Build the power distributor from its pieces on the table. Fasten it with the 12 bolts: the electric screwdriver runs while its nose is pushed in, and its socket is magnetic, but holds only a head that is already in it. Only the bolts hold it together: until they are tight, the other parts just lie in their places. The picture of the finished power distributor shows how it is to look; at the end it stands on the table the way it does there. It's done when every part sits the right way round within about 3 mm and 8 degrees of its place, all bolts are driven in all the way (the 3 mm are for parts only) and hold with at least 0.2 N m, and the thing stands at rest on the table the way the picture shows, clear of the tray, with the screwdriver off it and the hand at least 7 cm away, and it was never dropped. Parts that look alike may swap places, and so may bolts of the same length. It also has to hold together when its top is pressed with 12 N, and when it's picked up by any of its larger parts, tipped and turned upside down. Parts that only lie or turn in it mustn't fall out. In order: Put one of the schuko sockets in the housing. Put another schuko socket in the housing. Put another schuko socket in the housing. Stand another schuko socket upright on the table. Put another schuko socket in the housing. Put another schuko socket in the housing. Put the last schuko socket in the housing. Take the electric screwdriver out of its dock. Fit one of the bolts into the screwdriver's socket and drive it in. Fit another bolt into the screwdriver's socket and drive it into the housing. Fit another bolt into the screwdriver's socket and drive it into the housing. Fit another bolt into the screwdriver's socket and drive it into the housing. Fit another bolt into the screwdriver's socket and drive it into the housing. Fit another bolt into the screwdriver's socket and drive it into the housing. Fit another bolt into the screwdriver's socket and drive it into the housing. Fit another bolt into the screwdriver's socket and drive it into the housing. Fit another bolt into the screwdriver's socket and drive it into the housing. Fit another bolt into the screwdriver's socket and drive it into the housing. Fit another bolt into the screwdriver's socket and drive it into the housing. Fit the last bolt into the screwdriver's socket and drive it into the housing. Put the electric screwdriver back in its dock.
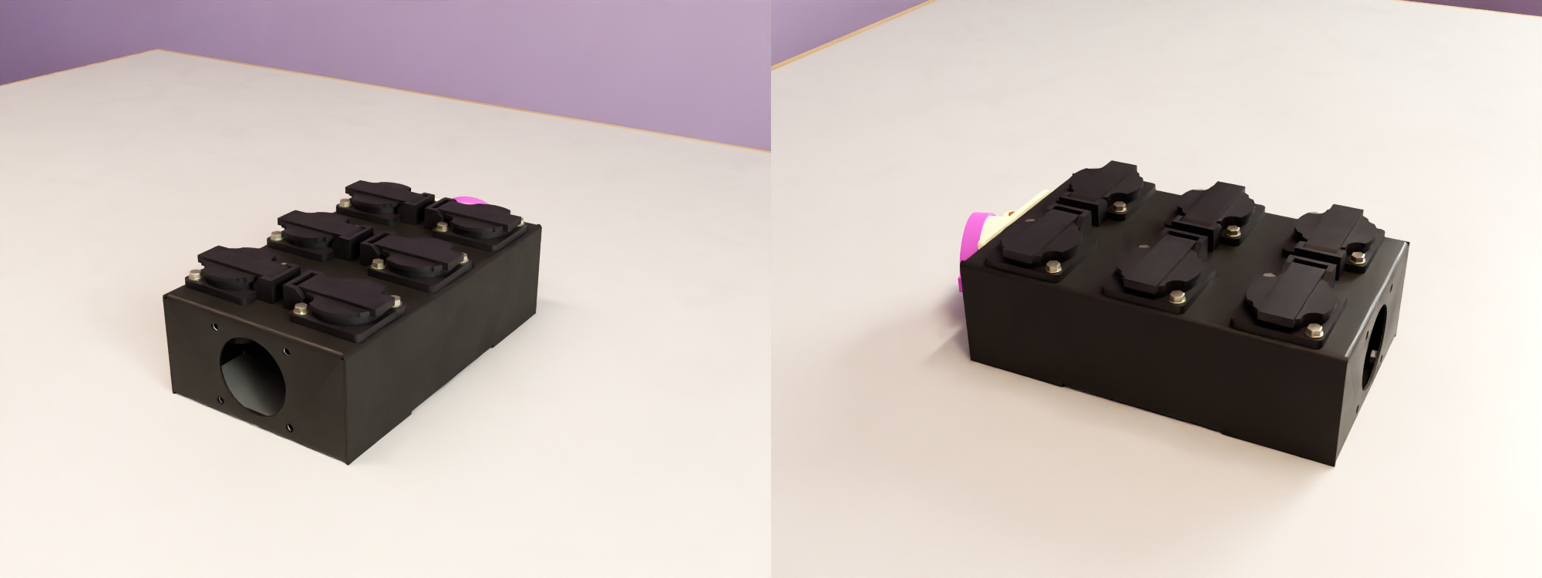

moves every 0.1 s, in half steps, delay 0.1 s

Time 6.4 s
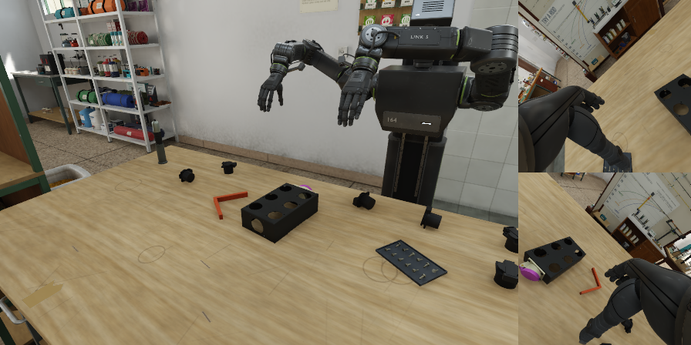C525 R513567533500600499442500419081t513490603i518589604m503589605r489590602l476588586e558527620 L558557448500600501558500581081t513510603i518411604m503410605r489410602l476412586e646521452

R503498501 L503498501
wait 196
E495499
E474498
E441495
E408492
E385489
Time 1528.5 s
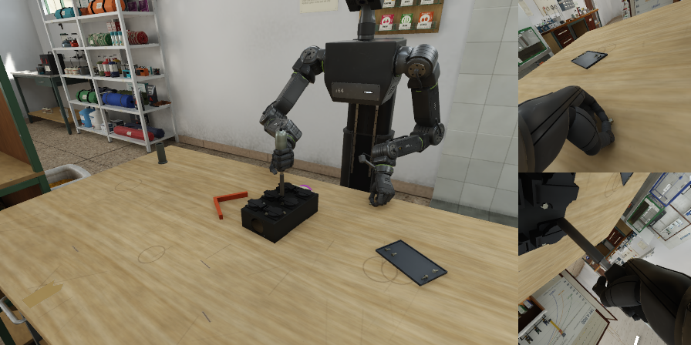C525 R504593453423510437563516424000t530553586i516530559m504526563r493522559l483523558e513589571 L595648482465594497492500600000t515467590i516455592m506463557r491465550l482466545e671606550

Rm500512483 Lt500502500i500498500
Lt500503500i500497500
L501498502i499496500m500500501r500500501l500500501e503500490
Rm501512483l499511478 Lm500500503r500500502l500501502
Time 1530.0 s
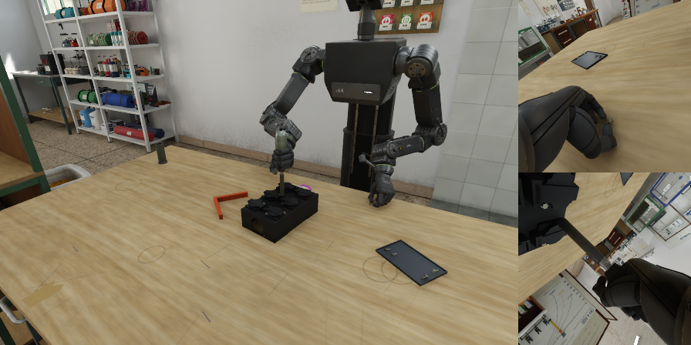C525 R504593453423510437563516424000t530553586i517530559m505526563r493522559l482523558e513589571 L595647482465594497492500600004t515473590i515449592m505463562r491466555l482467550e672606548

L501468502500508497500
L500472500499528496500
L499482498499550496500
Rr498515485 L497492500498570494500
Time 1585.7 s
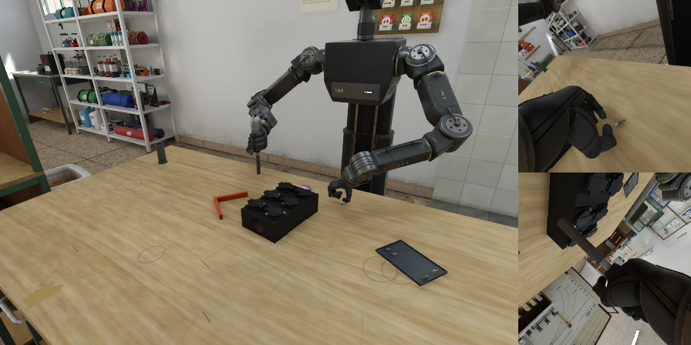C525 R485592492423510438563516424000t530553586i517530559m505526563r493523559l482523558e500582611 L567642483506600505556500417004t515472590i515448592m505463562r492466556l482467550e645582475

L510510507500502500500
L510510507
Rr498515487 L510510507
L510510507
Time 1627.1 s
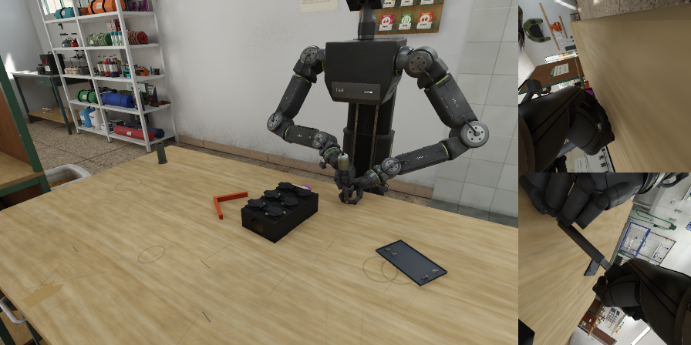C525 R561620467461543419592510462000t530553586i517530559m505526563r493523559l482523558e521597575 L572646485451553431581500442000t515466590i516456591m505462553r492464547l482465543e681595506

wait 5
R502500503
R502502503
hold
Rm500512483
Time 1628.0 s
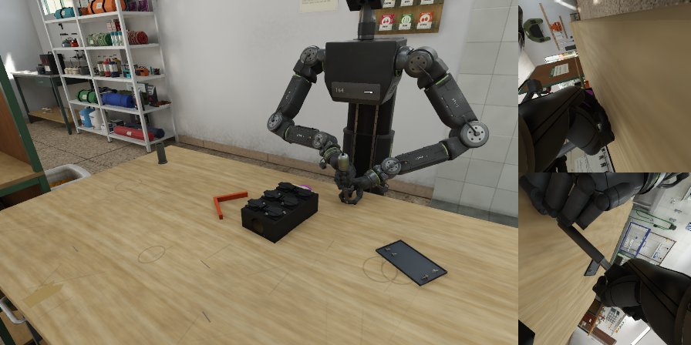C525 R561621467461543419592510462000t530553586i517530559m505526563r493523559l482523558e522597576 L572646485451553431581500442000t515466590i516456591m505462553r492464547l482465543e681595506

R502500503
hold
R501502504
R500502503
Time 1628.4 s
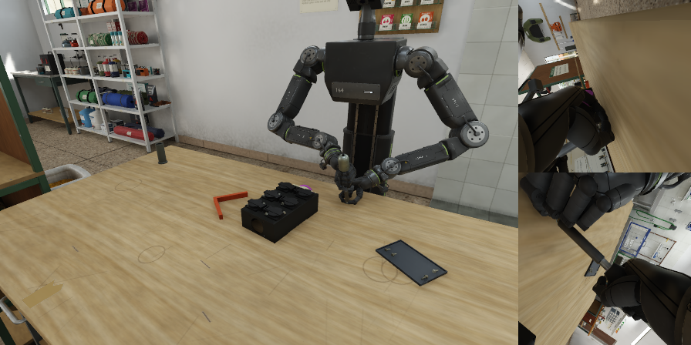C525 R562621467461543419592510462000t530553586i517530559m505526563r493523559l482523558e522597576 L572646485451553431581500442000t515466590i516455591m505462553r492464547l482465543e681595506

hold
R500504503
R500504503
R500504503
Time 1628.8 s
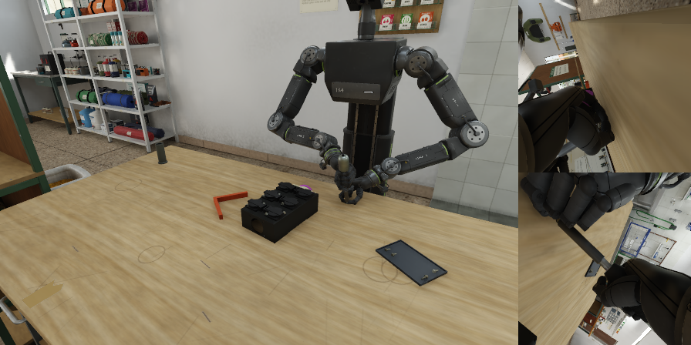C525 R561622467462544419592510462000t530553586i516530559m505526563r493523559l482523558e522597575 L572646485451553431581500442000t515466590i516455591m505462553r492464547l482465543e681595507

R498504504
Rm499512483
R500504503 Lt501495497
Rr497515486
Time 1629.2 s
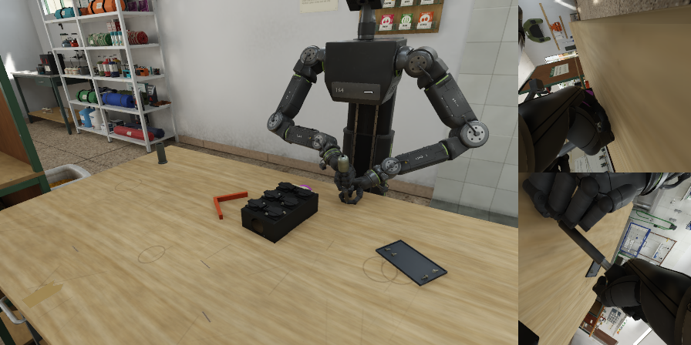C525 R561622467462545419592510462000t530553586i516530559m504526563r493523559l482523558e521597575 L572646485451553431581500442000t515466590i516455591m505462553r492464547l482465543e681595506

R503504500
hold
R502502503m501512483
R499500506r499515487
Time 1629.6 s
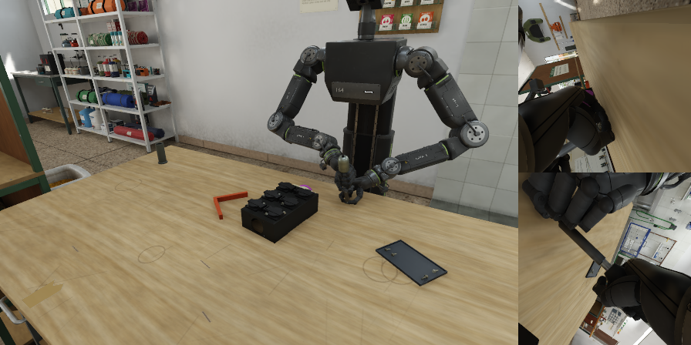C525 R562622467462545419592510462000t530553586i516530559m504526563r492522559l482523558e522597575 L572646485451553431581500442000t516467590i516456591m505462553r492464547l482465543e681595506

hold
R496502505
Ri500508488
R497504502
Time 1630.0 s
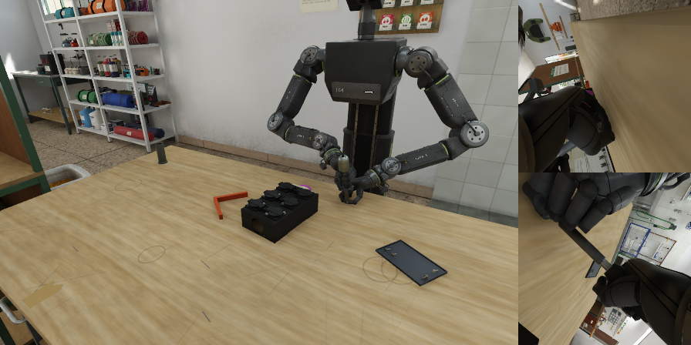C525 R562622467462545419592510462000t530553586i516530559m505526563r493523559l482523558e521597576 L572646485451553431581500442000t515467589i516455591m505462553r492464547l482465543e681595506

R497504500
R499504498
hold
R502502499
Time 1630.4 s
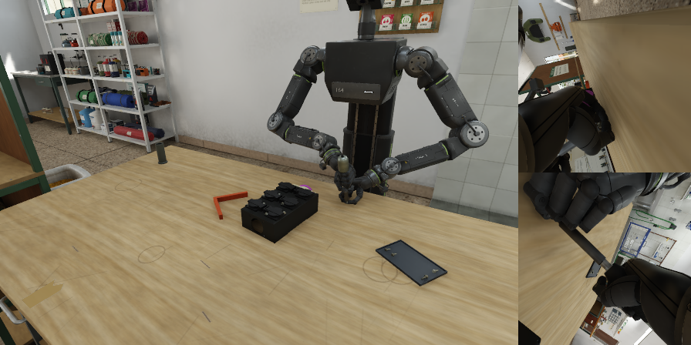C525 R561622467462545419592510462000t530553586i517530559m505526563r493523559l482523558e521597575 L572646485451553431581500442000t515467589i516455591m505462553r492464547l482465543e681595506

R503502500i500508489
Rr498515486
R501504502
R500504503
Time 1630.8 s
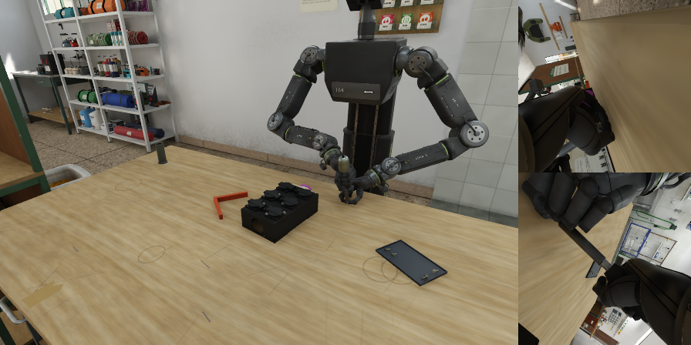C525 R562622467462545419592510462000t530553586i517530559m505526563r493523559l482523558e521597575 L572646485451553431581500442000t516467589i517455591m505462553r492464547l482465543e681595506

hold
R500504503
hold
hold
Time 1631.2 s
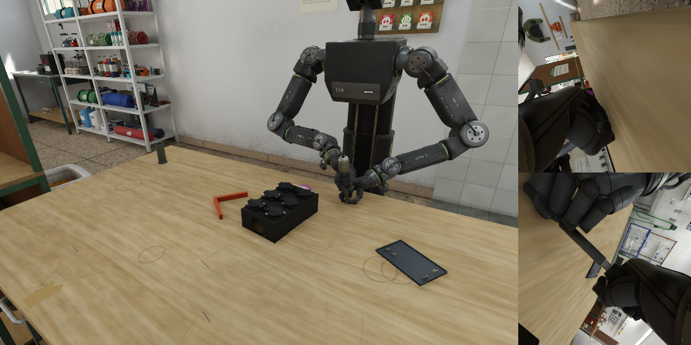C525 R562622467462545419592510462000t530553586i517530559m505526563r493523559l482523558e521597575 L572646485451553431581500442000t516467589i516455591m505462553r492464547l482465543e681595506

R500500503 Lt500494498
R500498503
hold
hold
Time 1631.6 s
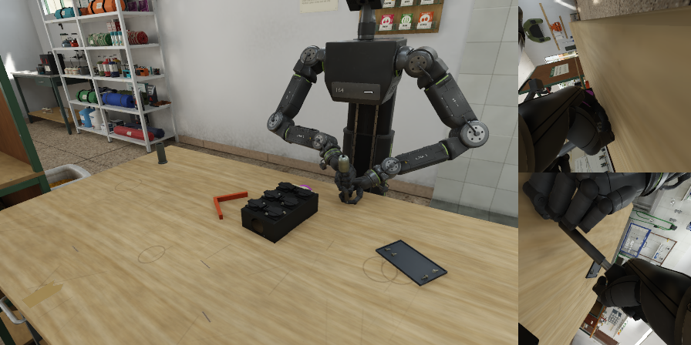C525 R562622467462545419592510462000t530553586i517530559m505526563r493523559l482523558e521597575 L572646485451553431581500442000t515466590i516455591m505462553r492464547l482465543e681595506

Rm500512483
hold
Rr499515487
hold
hold
hold
hold
hold
hold
hold
hold
hold
hold
Rr498515486
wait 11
Rl500512478
hold
hold
hold
Rr498515487
Rl499511478
hold
hold
hold
Rl499511478
hold
hold
hold
hold
hold
hold
hold
hold
hold
R498500501
R498496501r498515486
R498494501
R498494501
R498492501
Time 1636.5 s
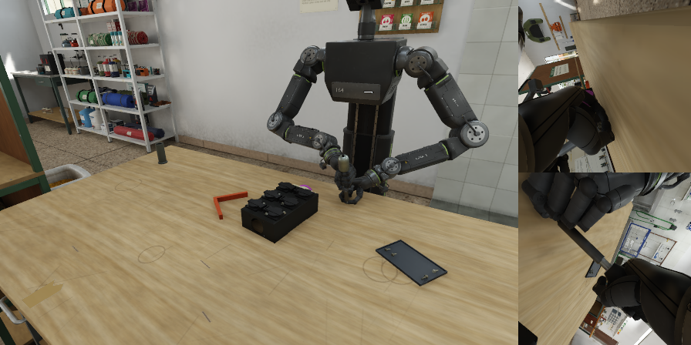C525 R561622467462545419592510462000t530553586i517530559m505526563r493523559l482523558e521597575 L572646485451553431581500442000t515466590i516455591m505462553r492464547l482465543e681595506

R498490501
R500486500
R496486498502500496500 L500500503
R490496493511498484500
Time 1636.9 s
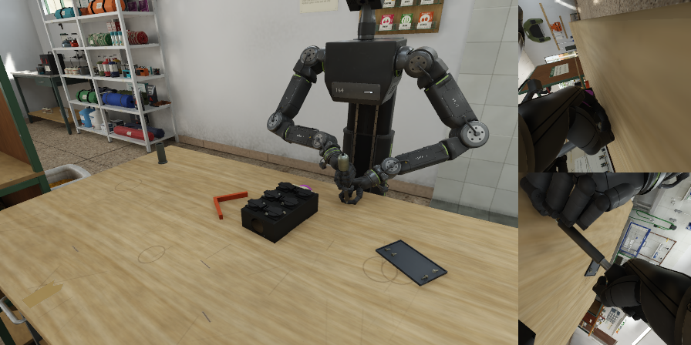C525 R561620467461544419592510462000t530553586i517530559m505526563r493523559l482523558e521597575 L572646485451553431581500442000t515466590i516455591m505462553r492464547l482465543e681595506

R483508490520498473500l498511478
R480516487525498467500
R480516490525498469500
R486510495517498480500m499512483 Lt501495497
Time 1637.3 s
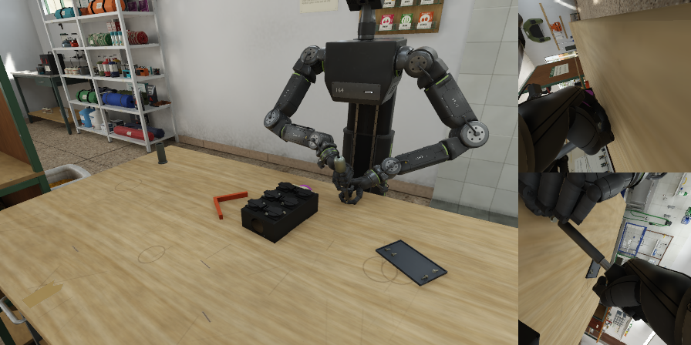C525 R559622465469557424593501463000t530553586i517530559m505526563r493523559l482523558e516591571 L572646485451553431581500442000t515466590i516455591m505462553r492464547l482465543e681595506

hold
Rl499512478
hold
Rm500512483
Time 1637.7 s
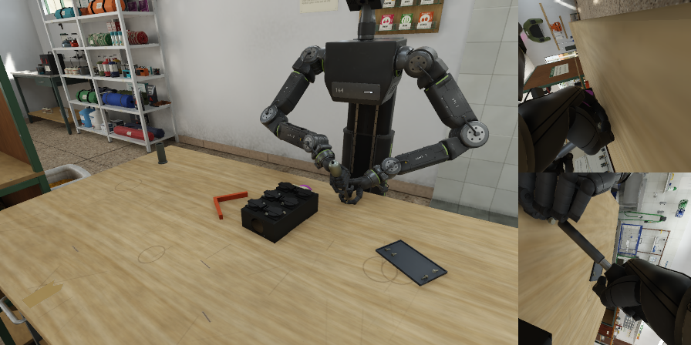C525 R558624464474563427593497464000t530553586i517530559m504526563r493523559l482523558e514589569 L572646485451553431581500442000t515466590i516455591m505462553r492464547l482465543e681595506

Rl499512478
hold
hold
hold
Rm501512483
hold
Ri499508489
Rl499512478
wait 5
Rm500512483
Lt502495497
hold
Rr499515487
Ri500508489
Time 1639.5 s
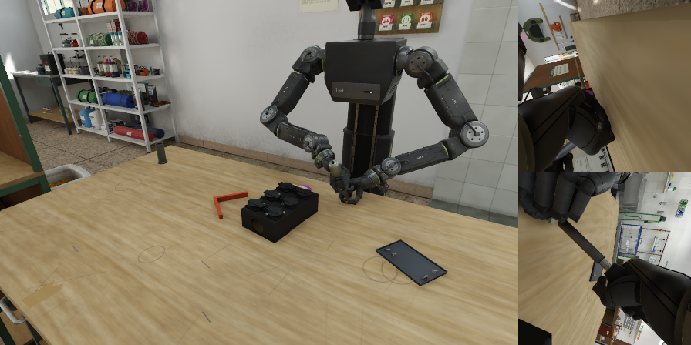C525 R558624464474563427593497464000t530553586i517530559m505526563r493523559l482523558e514589569 L572646485451553431581500442000t515466590i516455591m505462553r492464547l482465543e681595506

hold
hold
hold
hold
hold
Rm499512483r498515486
hold
hold
hold
hold
Rm500512483
hold
hold
hold
hold
Rm501512483
hold
Rr498515486
hold
hold
Ri499508488
hold
hold
Rm500512483
hold
hold
hold
hold
hold
Rm499512483
hold
Ri500507488
hold
Rl500512478
Rl499512478
Rm500512483l500512478
hold
hold
Rl499511478
Rm501512483
Lt501495497
hold
Rl498511478
hold
hold
hold
Rm500512483
hold
Rr497515487l499512478
hold
Rr498515487
hold
hold
Rm499512483l499512478
hold
hold
hold
hold
hold
Rm500512483
hold
hold
Rm501512483
Ri499508488
hold
Rr499515486
hold
hold
hold
hold
hold
Rm500512483
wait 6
Rm499512483r498515487
hold
hold
hold
Rr498515486
Rl500512478
Rm500512483
hold
hold
Rm501512483
Ri500508488
Rl499511478
hold
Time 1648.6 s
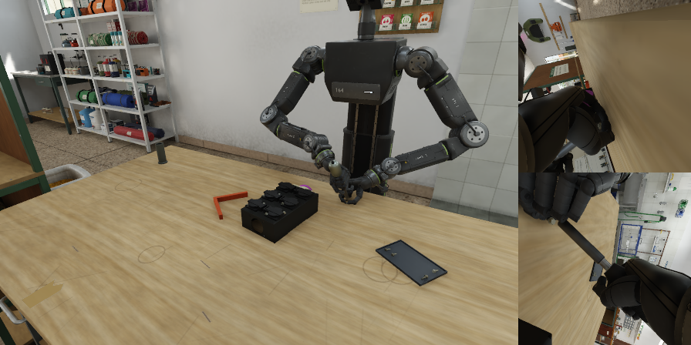C525 R558624464474563427593497464000t530553586i517530559m504526563r493523559l482523558e514589569 L572646485451553431581500442000t515466590i516455591m505462553r492464547l482465543e681595506

hold
Rl499511478
hold
hold
hold
hold
Rm500512483
Rl498511478
hold
hold
hold
hold
Rm499512483l499512478
hold
hold
Rl499512478
hold
hold
Rm500512483
hold
hold
hold
Rm501512483
hold
hold
Rl499512478
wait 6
Rm500512483
hold
hold
hold
hold
Rm499512483
hold
R504494505495500504500
R508488511487502512500
R515482516480502520500
R518478521475504526500
R517478520475504526500 Lt500495498
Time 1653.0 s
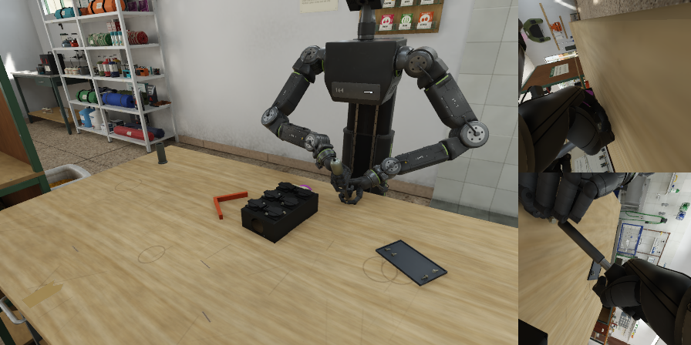C525 R559622466469555422593501464000t530553586i517530559m504526563r493523559l482523558e517593573 L572646485451553431581500442000t515466590i516455591m505462553r492464547l482465543e681595506

R517482520476504525500m500512482
R512486516481502522500
R510490513486502515500r498515487
Rm501512483
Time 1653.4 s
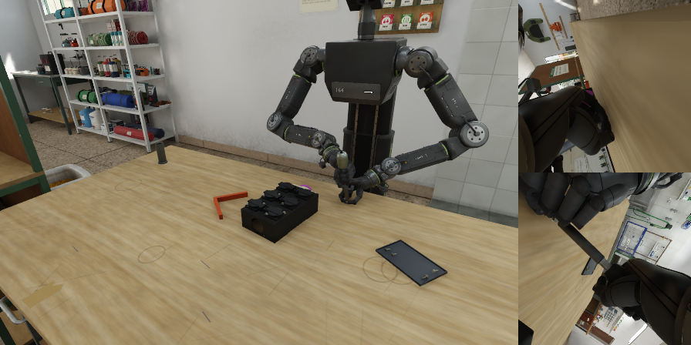C525 R561619468461539417592509461000t530553586i517530559m504526563r493523559l482523558e522599578 L572646485451553431581500442000t515466590i516455591m505462553r492464547l482465543e681595506

R503498508
R502500506498500501500
R501500504
R500500503
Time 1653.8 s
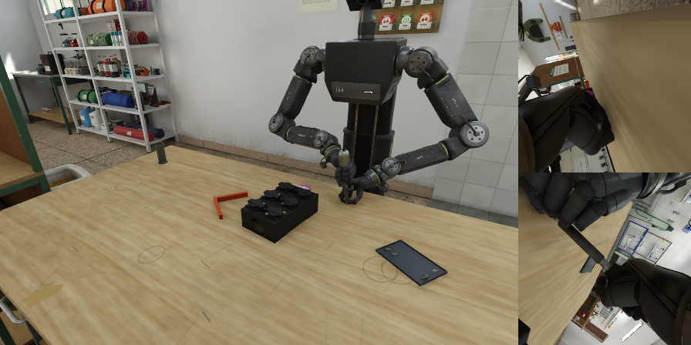C525 R562618469460536416591511461000t530553586i517530559m505526563r493523559l482523558e523600579 L572646485451553431581500442000t515466590i516455591m505462553r492464547l482465543e681595506

hold
R501500502
hold
hold
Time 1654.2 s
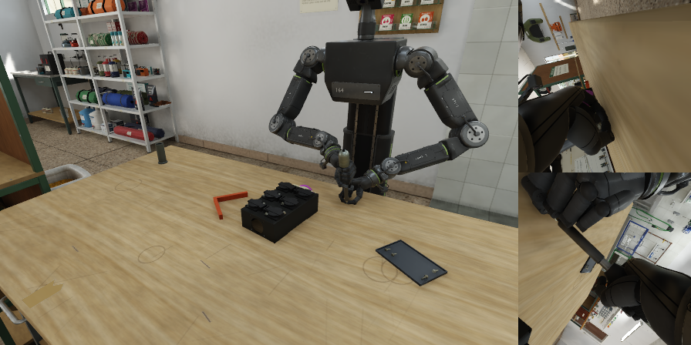C525 R562619469460536416591511461000t530553586i517530559m505526563r493523559l482523558e523600579 L572646485451553431581500442000t515466590i516455591m505462553r492464547l482465543e681595506

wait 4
Rm500512483
hold
Lt501495497
Rr499515486
hold
hold
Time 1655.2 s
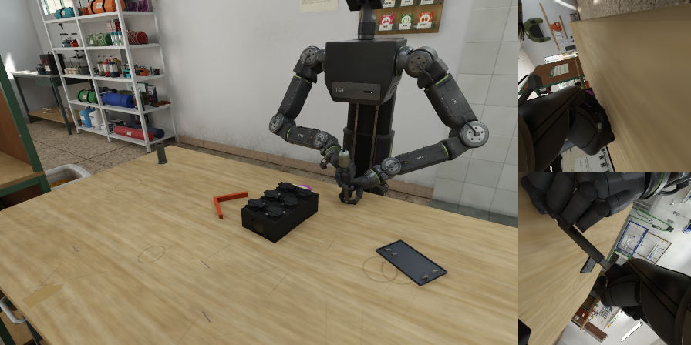C525 R562619469460536416591511461000t530553586i516530559m505526563r493523559l482523558e523600579 L572646485451553431581500442000t515466590i516455591m505462553r492464547l482465543e681595506

hold
hold
Rr498515486
hold
hold
Rm499512483
hold
hold
hold
hold
Rm500512483
Rr498515487
hold
hold
Rm501512483
hold
hold
hold
hold
hold
hold
hold
Rr497515486
hold
hold
Rm500512483
Rr498515486
hold
hold
Rr499515486
hold
hold
hold
hold
hold
hold
hold
Rm499512483
Rr498515487
Rl499511478
hold
hold
Rm500512483
hold
hold
Rm501512483
hold
hold
hold
hold
Rr498515486
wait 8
Rm500512483
hold
Ri499508489
hold
hold
hold
R501500504
hold
R501500504
R501500504
R501502504
hold
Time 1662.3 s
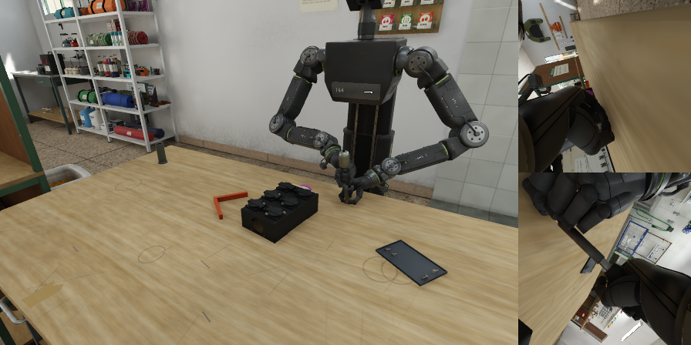C525 R562619469460536416591511461000t530553586i516530559m505526563r493523559l482523558e524600580 L572646485451553431581500442000t515466590i516455591m505462553r492464547l482465543e681595506

R500502503
R501502502
hold
R501504502m499512483
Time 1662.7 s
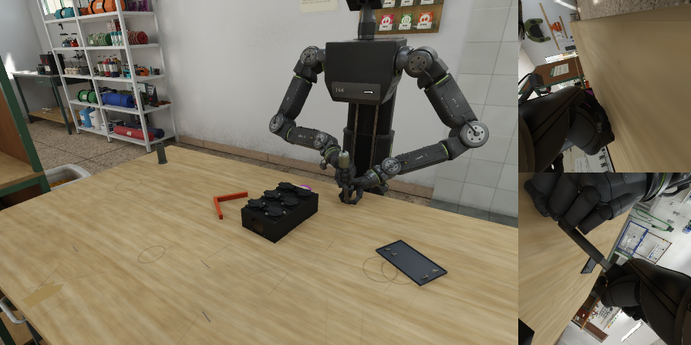C525 R562620469460536416591510461000t530553586i516530559m505526563r493523559l482523558e524600579 L572646485451553431581500442000t515466590i516455591m505462553r492464547l482465543e681595506

hold
R501504502
R501504502
hold
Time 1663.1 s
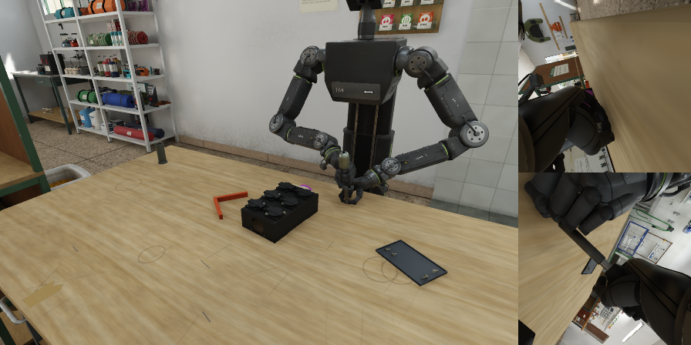C525 R562620469460537416591510461000t530553586i516530559m504526563r493523559l482523558e524600579 L572646485451553431581500442000t515466590i516455591m505462553r492464547l482465543e681595506

Ri500508488m501512483
hold
R502502503
hold
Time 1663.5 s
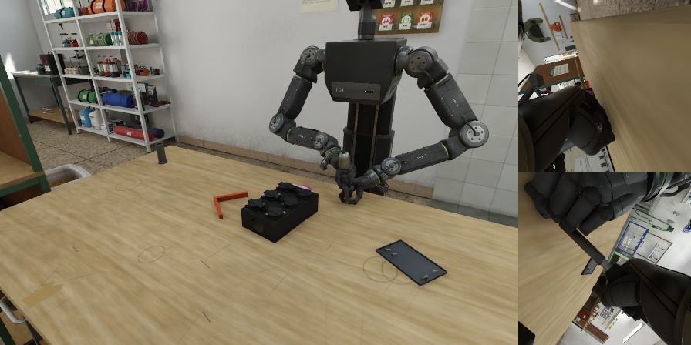C525 R562621469460537416591510461000t530553586i516530559m505526563r493523559l482523558e524600579 L572646485451553431581500442000t515467590i516455591m505462553r492464547l482465543e681595506

R502502503
R501500504
R499500506
R498500504r499515487
hold
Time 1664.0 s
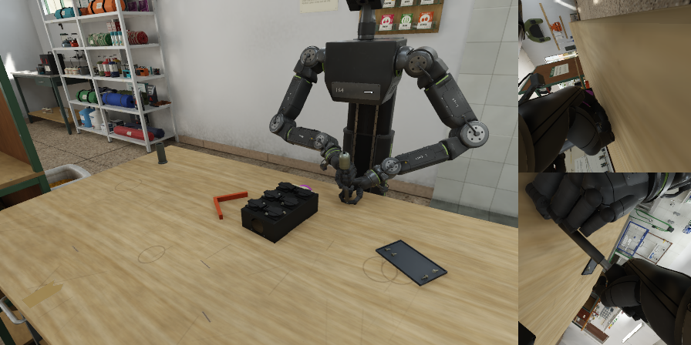C525 R562621469460537416591510461000t530553586i516530559m505526563r493523559l482523558e524600580 L572646485451553431581500442000t515467590i516455591m505462553r492464547l482465543e681595506

R498502501
R497502500
R500502500
hold
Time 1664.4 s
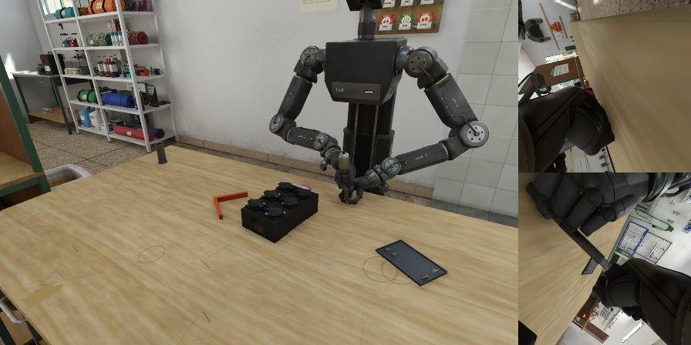C525 R562621469460537416591510461000t530553586i517530559m505526563r493523559l482523558e524600579 L572646485451553431581500442000t515467590i516455591m505462553r492464547l482465543e681595506

R503500500
hold
R501500502
R501502504r498515486
hold
R499502506
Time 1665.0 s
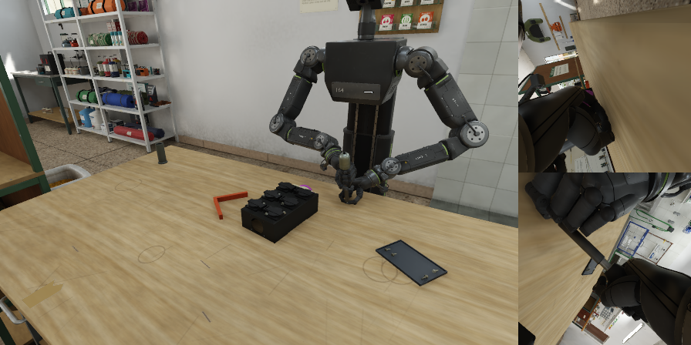C525 R562621469460537416592511461000t530553586i516530559m505526563r493523559l482523558e524600579 L572646485451553431581500442000t515467590i516455591m505462553r492464547l482465543e681595506

hold
hold
R500500503
R500498503
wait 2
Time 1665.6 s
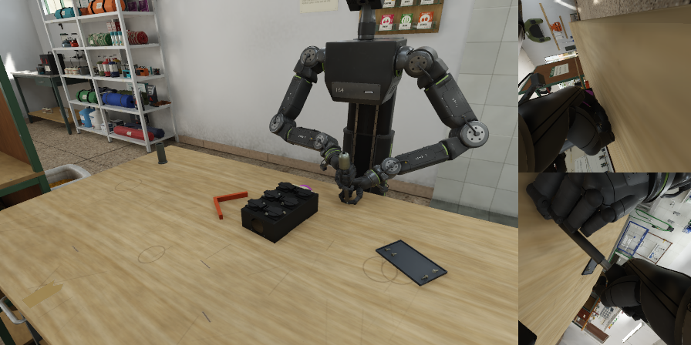C525 R562621469460537416591510461000t530553586i516530559m505526563r493523559l482523558e524600580 L572646485451553431581500442000t515467590i516455591m505462553r492464547l482465543e681595506

hold
Rr498515487
hold
hold
hold
hold
hold
Ri500508489
Rl499512478
hold
hold
hold
Rr498515486
hold
hold
hold
hold
hold
hold
Rm500512482
hold
hold
hold
hold
hold
hold
hold
hold
hold
hold
hold
Rm500512483
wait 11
Lt501494497
hold
hold
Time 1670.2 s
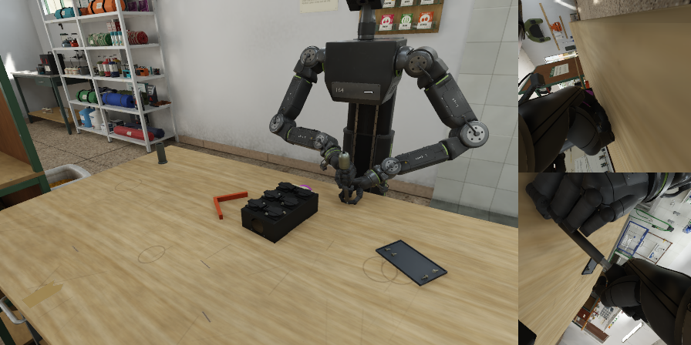C525 R562621469460537416591510461000t530553586i517530559m505526563r493523559l482523558e524600580 L572646485451553431581500442000t515467590i516455591m505462553r492464547l482465543e681595506

hold
hold
Ri501507488
hold
hold
hold
hold
hold
hold
Ri500508488
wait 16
Ri499508489
hold
hold
hold
hold
hold
hold
Lt501495498i500504498
Lt501498499i500501499
Lt500501500i500499500
R501500504i500508489l499511478
hold
R501498504r499515487 Lt500501500i500499500
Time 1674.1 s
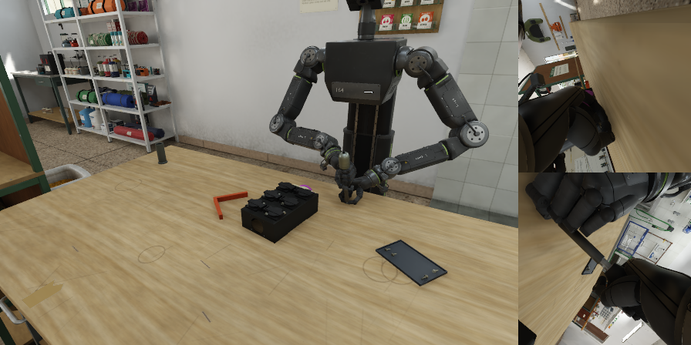C525 R562621469460537416591510461000t530553586i516530559m504526563r493523559l482523558e524600580 L572646485451553431581500442000t515468590i516455591m505462553r492464547l482465543e681595506

R500496503 Lt500504500i500496500
R500492500 Lt500505500i500495500
R499488498 Li500497500
R499480498
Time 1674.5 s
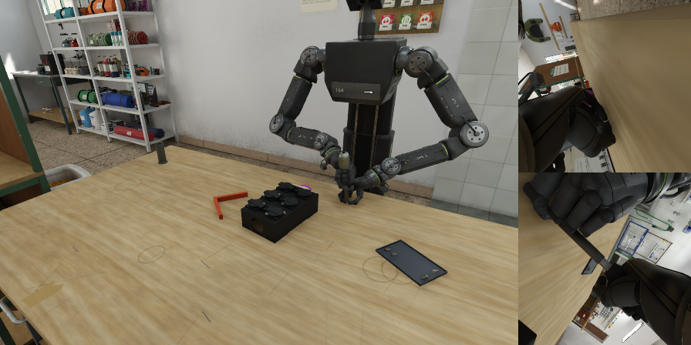C525 R562620469460536416591511461000t530553586i517530559m505526563r493523559l482523558e524600580 L572646485451553431581500442002t515471590i516451591m505462553r492464547l482465543e681595506

R496474498 L502498503
R490462490 L506484508
R481450482500502500500r498515487 L508466511t500499500i500499500m500500501r500501501l500500501
R463440477497508502500 L510458507503492498500i499499501m500501505l500501503
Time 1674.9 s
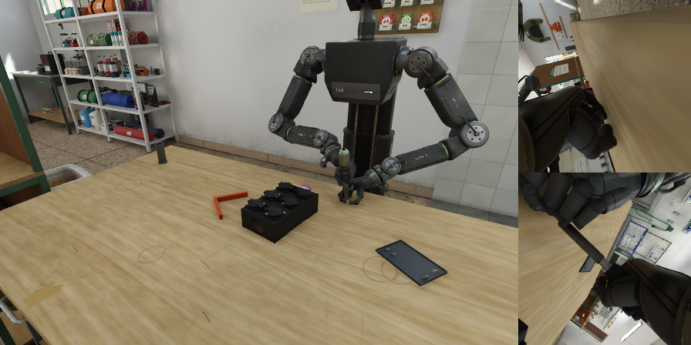C525 R561616468460536416591511461000t530553586i517530559m505526563r493523559l482523558e521598577 L573645485451553431581500442004t515473590i516450591m505462553r492464547l482465543e682594506

R443436480493518508500 L512460496509482496500t500500501r500503503
R420432482487530512500i500507488r498515486 L511472472521462492500m500500505r500501505l501501504
R404430484483540518500 L509482448530444487500i499499500m500500505r500501505l501501503
R392430486483546520500 L509488431538432487500l501501503
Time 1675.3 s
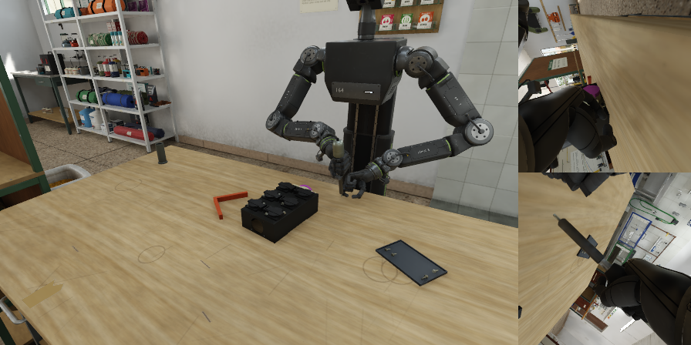C525 R551605464449530419586513450000t530553586i517530559m505526563r493523559l482523558e520597576 L575639483462560430588502453004t515472591i515449592m505463558r492466552l482467547e683594506

R387432489484548522500e524512495 L511490424540426490500m500501503e457528502
R400442492486542521500 L513492420542424496500t499500500r500500502
R420456497489534518500 L516492418543424501500l500500501
R452472499 L516492418544424505500
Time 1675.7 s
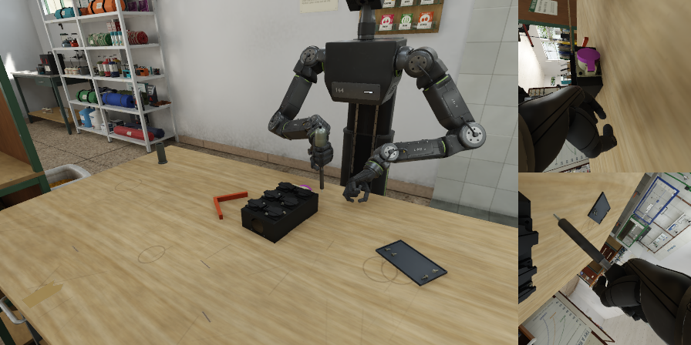C525 R531593462426514434568516428000t530553586i517530559m505526563r493523559l482523558e523598575 L578639468497580439600503500004t514473591i515448592m505464562r492466555l482467549e676598506

R476486501498512507500 L516492418543424508500
L516494418543424511500
R500496503 L516494418542424513500
L516494418539424519500
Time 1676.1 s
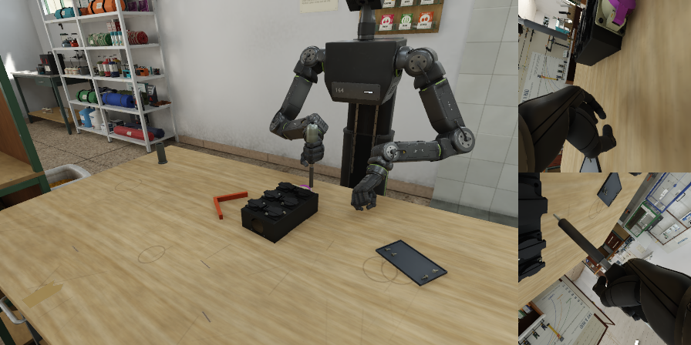C525 R527592462423511438563518425000t530553586i517530559m505526563r493523559l482523558e524598574 L582638455514592464590503543004t514473591i515448592m505464562r492466555l482467550e667602506

L519494418535424524500
L521494417530424530500
Rr497515486 L524496418528422534500
Rm501512483 L525496417525422537500
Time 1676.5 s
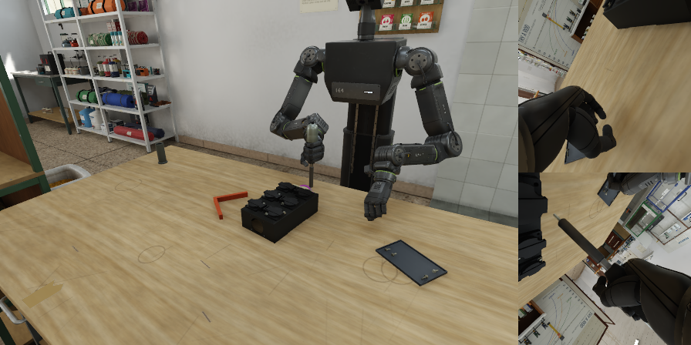C525 R528592462422511438563518424000t530553586i517530559m505526563r493523559l482523558e524598574 L585638442508599489563503578004t514473591i515448592m505464562r492466555l482467550e658604506

L525498417523424538500
L525498419519424538500
L526498421513424540500
L526496424508424541500
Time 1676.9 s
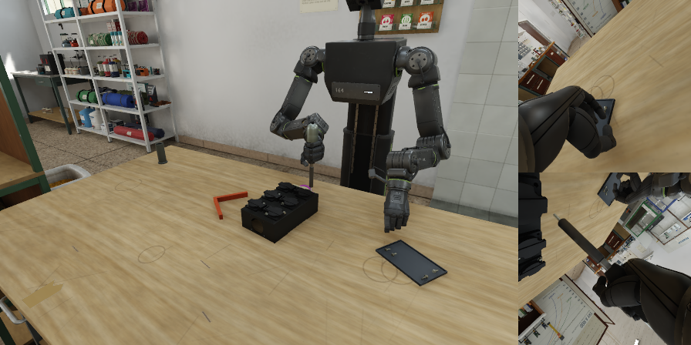C525 R528592462422511438563518424000t530553586i517530559m505526563r492522559l482523558e524598574 L588638430491600501528501596004t514473591i515448592m505464562r492466555l482467550e649605506

Rm500512483r498515487 L525498429504426542500
L518506444502440533500e462500499
L513516460499458523500
L507516480498476511500e496496491
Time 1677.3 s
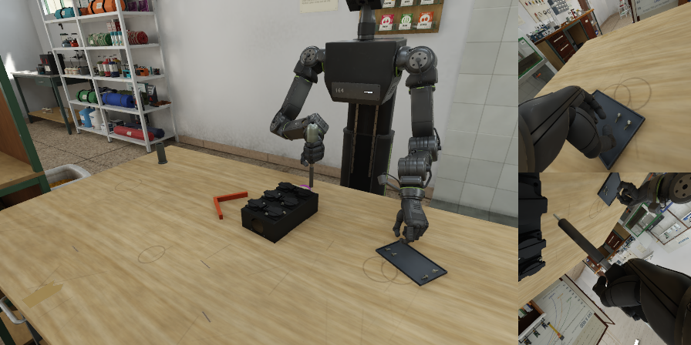C525 R528592462422511438563518424000t530553586i517530559m505526563r492523559l482523558e524598574 L591638418469595497489499599004t514473591i515448592m505464562r492466555l482467550e643605506

Rr499515486 L503512490
L502506499
Rm500512483 L500502503
L500500503e505498496
